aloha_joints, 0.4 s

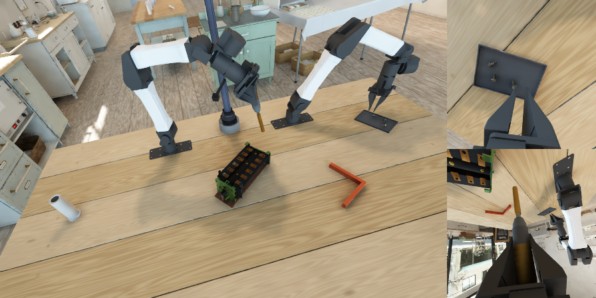R joints 69 -7 92 44 90 0, 199 63 257, 28 72 -63, -93 36 0, 30. L joints -81 28 88 68 83 43, 164 632 51, 11 -7 -99, -83 -56 -5, 16. Camera 820 -148 682, -70 9 -70, 23 97 -11
[-1.410, 0.484, 1.529, 1.185, 1.450, 0.747, 0.22, 1.204, -0.120, 1.614, 0.765, 1.570, 0.002, 0.39]

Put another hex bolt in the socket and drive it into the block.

[-1.380, 0.467, 1.532, 1.193, 1.443, 0.377, 0.22, 1.268, -0.124, 1.621, 0.729, 1.568, 0.002, 0.33]
